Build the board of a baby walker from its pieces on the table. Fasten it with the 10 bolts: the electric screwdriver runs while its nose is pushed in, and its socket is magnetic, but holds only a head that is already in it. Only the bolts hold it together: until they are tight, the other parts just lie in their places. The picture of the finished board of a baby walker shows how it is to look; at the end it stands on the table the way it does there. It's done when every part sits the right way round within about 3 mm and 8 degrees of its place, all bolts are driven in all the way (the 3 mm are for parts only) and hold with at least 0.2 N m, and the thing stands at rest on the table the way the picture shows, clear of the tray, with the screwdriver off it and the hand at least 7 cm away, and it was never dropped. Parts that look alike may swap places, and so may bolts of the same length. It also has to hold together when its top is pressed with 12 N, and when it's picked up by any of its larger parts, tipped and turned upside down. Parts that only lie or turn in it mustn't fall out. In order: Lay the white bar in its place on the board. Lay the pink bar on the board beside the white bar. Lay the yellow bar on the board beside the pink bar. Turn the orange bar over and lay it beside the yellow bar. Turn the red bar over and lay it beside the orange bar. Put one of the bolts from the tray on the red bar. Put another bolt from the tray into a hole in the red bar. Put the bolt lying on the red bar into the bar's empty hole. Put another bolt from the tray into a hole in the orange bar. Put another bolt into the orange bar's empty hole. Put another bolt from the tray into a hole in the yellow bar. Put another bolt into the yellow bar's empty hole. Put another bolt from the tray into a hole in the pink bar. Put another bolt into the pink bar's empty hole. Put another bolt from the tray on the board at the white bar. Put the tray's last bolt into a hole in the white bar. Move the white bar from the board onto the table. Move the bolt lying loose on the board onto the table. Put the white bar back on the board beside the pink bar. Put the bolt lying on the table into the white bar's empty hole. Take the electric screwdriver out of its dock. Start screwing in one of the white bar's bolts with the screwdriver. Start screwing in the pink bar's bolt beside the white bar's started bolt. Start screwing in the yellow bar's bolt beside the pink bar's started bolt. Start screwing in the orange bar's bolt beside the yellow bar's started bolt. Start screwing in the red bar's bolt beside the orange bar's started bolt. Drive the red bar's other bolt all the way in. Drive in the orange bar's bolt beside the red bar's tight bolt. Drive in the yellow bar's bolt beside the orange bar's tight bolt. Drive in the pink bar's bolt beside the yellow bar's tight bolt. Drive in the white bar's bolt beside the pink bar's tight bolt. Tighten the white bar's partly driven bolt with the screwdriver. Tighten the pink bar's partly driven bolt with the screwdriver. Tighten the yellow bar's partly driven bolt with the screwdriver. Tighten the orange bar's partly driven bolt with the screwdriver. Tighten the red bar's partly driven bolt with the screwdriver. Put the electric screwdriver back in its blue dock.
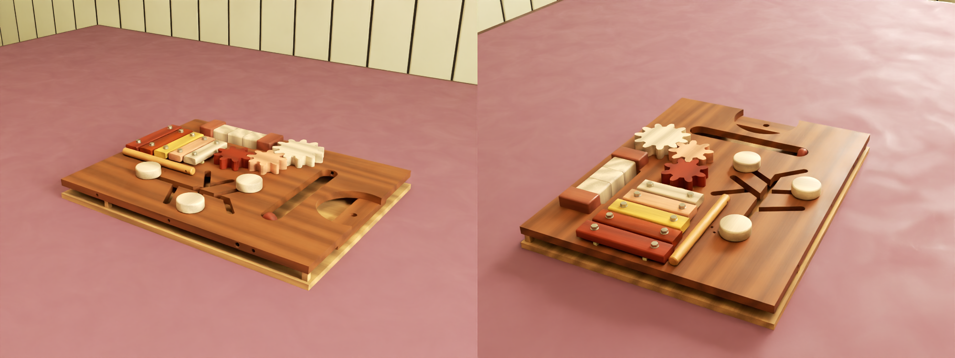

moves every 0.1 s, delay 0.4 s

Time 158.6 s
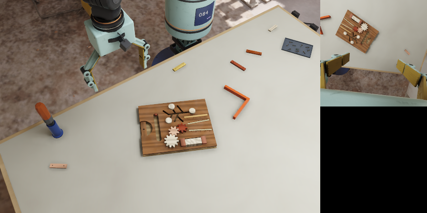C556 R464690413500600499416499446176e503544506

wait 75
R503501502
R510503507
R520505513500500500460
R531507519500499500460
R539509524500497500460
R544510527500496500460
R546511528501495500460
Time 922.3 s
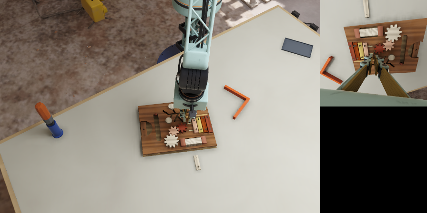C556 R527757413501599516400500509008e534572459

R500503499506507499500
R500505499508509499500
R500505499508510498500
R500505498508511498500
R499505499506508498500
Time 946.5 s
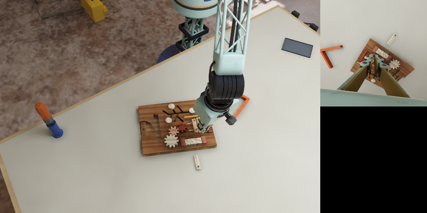C556 R543746394493599514419502442006e550572457

R510502488498481502500
R510503488498482503500
R510503489498482503500
R510504489498481503500
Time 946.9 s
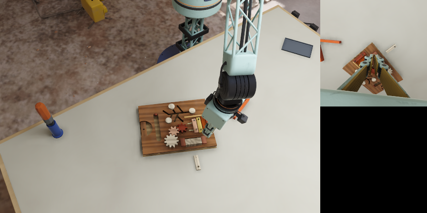C556 R547746389489599508438499422006e555572457

R509504489498481503500
R508505489499481503500
R509505490499481503500
R510506490499481504500
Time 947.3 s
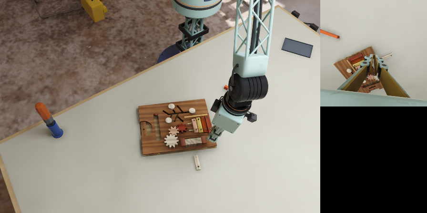C556 R551747384484599503461496408006e560573457

R510507490499481504500
R509509490500482505500
R508511491500482505500
R507512492500482505500
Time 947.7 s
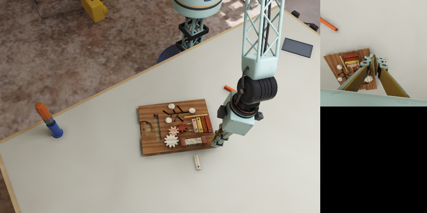C556 R554749381480598497484494401006e565575456

R507512493499482505500
R505513494500482505500
R505516495500484505500
R504520496500488504500
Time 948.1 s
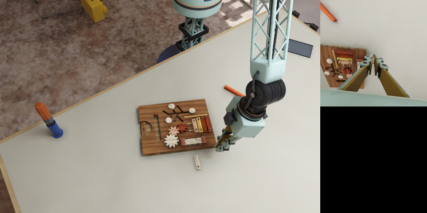C556 R558753376476597492515495401006e570579456

R503523497500491503500
R501520499
R500515500
R500507500
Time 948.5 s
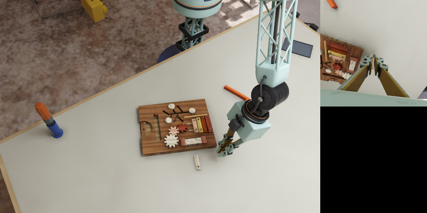C556 R560758374472595486539498408006e575584454

R500502500
hold
hold
hold
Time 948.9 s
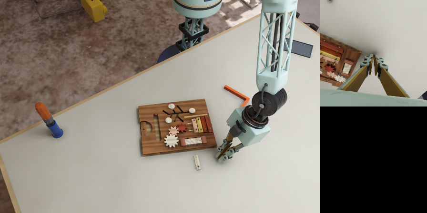C556 R561767373470594484546499411006e576590453

hold
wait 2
R500500500500499500500
hold
hold
